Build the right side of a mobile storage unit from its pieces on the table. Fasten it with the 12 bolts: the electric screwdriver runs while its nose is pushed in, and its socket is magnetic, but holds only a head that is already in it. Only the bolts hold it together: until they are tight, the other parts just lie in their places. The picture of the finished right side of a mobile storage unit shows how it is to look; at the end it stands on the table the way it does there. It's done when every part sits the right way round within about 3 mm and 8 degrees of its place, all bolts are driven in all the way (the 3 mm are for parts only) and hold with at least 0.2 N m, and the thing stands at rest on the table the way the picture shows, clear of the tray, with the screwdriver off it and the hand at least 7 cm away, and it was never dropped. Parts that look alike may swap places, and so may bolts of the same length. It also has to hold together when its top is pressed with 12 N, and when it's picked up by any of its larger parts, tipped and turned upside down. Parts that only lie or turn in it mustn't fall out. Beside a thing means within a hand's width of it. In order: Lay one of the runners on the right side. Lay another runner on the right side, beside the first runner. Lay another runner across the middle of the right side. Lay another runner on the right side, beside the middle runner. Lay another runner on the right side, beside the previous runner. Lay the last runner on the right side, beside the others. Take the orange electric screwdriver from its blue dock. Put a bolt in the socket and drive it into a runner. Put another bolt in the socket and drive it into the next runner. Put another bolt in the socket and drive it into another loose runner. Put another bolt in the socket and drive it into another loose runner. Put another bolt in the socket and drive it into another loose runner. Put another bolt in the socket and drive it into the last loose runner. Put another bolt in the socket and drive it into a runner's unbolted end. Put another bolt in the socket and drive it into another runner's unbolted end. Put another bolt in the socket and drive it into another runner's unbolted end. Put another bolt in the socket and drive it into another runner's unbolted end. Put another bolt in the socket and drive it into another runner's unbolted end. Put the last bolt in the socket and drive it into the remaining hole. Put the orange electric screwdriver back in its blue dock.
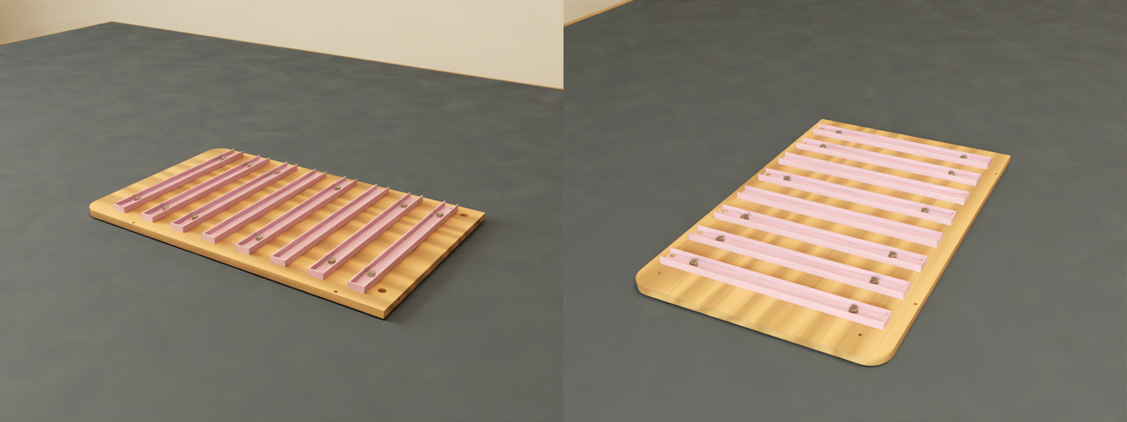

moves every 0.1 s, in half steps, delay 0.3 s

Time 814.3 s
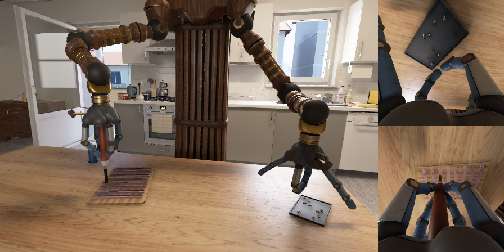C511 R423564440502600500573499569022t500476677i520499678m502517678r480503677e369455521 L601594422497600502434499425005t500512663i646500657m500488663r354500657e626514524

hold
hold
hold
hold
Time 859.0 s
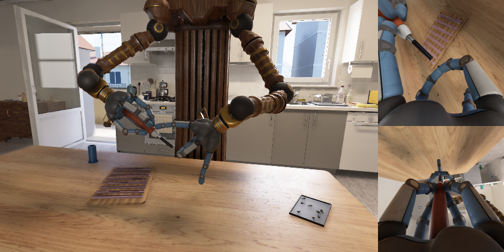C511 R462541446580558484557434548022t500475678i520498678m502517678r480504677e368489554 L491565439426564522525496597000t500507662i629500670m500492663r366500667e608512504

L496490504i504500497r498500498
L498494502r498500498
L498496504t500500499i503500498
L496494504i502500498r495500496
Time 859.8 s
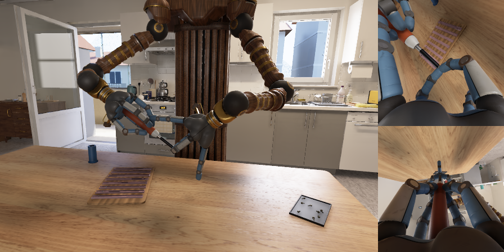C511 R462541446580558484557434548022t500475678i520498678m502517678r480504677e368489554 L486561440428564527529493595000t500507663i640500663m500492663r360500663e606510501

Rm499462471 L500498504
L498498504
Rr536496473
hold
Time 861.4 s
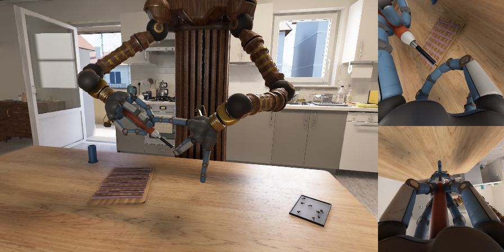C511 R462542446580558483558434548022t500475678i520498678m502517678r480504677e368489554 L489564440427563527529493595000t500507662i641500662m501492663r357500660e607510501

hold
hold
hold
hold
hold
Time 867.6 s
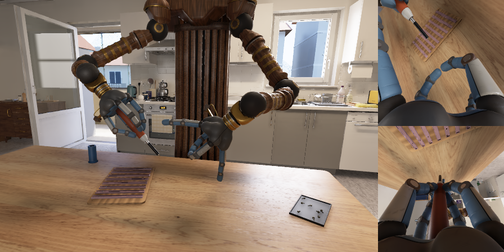C511 R448547450560579489572453552022t500475678i520498678m502517678r480504677e361476550 L505566436431569523509477597005t500512663i646500657m500488663r354500657e614509504

R463518515503490532500 L543510490518476481500
R461520515505492535500 L543510490518474483500
R461520515503492534500 L543512492516476483500
R461518515503492532500i458501468 L545512494516476483500e513486493
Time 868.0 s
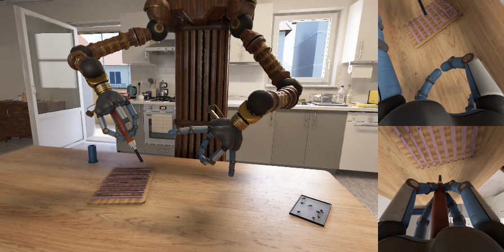C511 R439552452542590493577469555022t500475678i520498678m502517678r480504677e357464545 L513568434437574521490465593005t500512663i646500657m500488663r354500657e618507505

R460518517505492533500 L545510494516474483500
R460520517505490533500 L545510494516472483500
R463522513504492528500 L543510494516474483500
R469522509504494524500 L543510490514474483500
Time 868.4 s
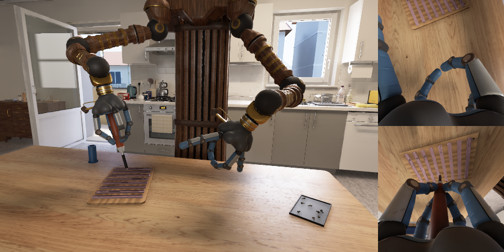C511 R429557455518598497579487559022t500475678i520498678m502517678r480504677e358456538 L523571432442579519467456584005t500512663i646500657m500488663r354500657e622506506

R481520506503496514500e512494475 L543512490514472483500
R496516504 L543512492514472483500
L543510494511472485500e510490497
R502498502 L543508494511472485500
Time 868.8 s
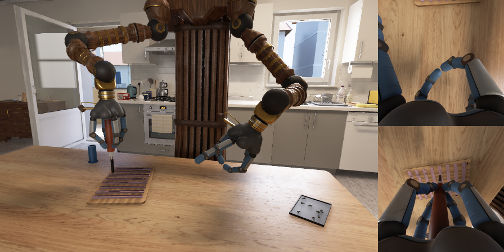C511 R422563457502600500578499563022t500475678i520498678m502517678r480504677e360453532 L533574429449584517445453568005t500512663i646500657m500488663r354500657e624505507

L543510494511470485500
L543512494509470485500
L543510494509470485500
L543510494509470485500
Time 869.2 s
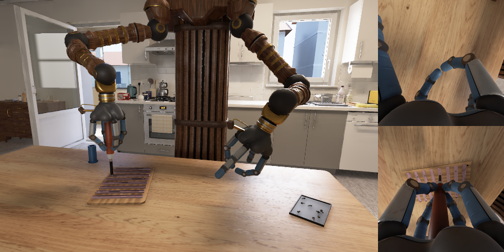C511 R422564457501600500578499563022t500475678i520498678m502517678r480504677e360453532 L544577427456589514424455546005t500512663i646500657m500488663r354500657e627504508

L541512492509470485500e505492494
L541512494509470487500
L541512494507470487500
L541512494507470487500
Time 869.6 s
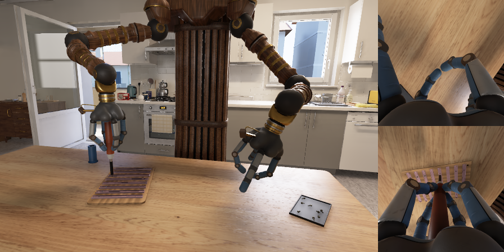C511 R422564457501600500578499563022t500475678i520498678m502517678r480504677e360453532 L553580425462592512412460526005t500512663i646500657m500488663r354500657e629503509

L543510494507468485500
L543510494505468484500e504496498
L541510494503468486500
L541508494503468488500
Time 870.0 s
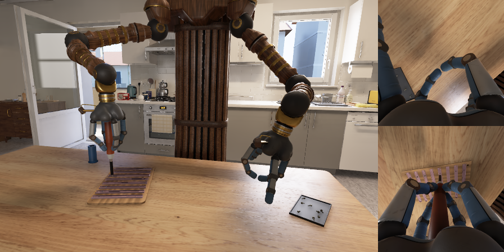C511 R422564457501600500578499563022t500475678i520498678m502517678r480504677e360453532 L562583423469595509405469501005t500512663i646500657m500488663r354500657e629504511

L541510494505468488500
Ri458502468 L543510492505468486500e501496494
L543510492503468486500
L543510492501468488500
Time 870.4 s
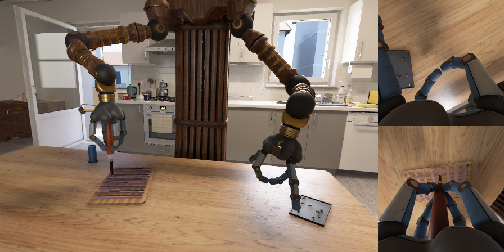C511 R422564457501600500578499563022t500475678i520498678m502517678r480504677e360453532 L572586421476597506405479476005t500512663i646500657m500488663r354500657e630504512

L541510494501468488500
L543510494501468488500
L541512492499468488500e498498498
L541512492499466488500
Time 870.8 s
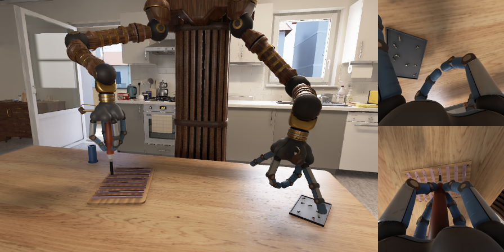C511 R422564457501600500578499563022t500475678i520498678m502517678r480504677e360453532 L582589419484599504413488452005t500512663i646500657m500488663r354500657e631505513

L541512492499466488500
L541512492499468490500
L539510493499470490500
L535508495499472490500
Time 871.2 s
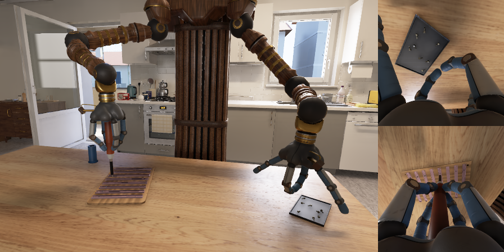C511 R422564457501600500578499563022t500475678i520498678m502517678r480504677e360453532 L592592417492600501428495431005t500512663i646500657m500488663r354500657e630506514

L524504496499480492500e482510496
L514502499501488494500
Rm500462472 L506502503e486508495
hold
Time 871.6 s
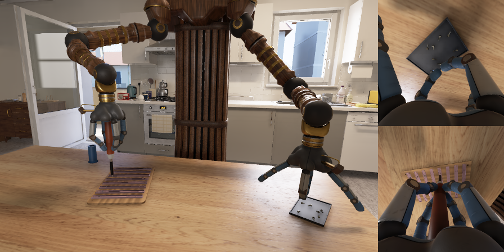C511 R422564457501600500578499563022t500475678i520498678m502517678r480504677e360453532 L600594415499600500445499417005t500512663i646500657m500488663r354500657e628508515

Rr537494473
hold
hold
hold
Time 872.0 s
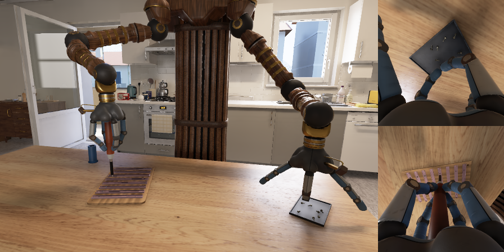C511 R422564457501600500578499563022t500475678i520498678m502517678r480504677e360453532 L600595415500600500446500416005t500512663i646500657m500488663r354500657e627509515

hold
hold
hold
hold
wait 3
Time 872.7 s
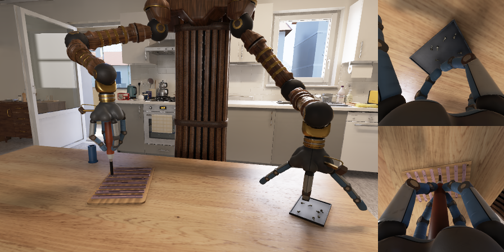C511 R422564457501600500578499563022t500475678i520498678m502517678r480504677e360453532 L600595415500600500445500416005t500512663i646500657m500488663r354500657e627509515

hold
hold
hold
hold
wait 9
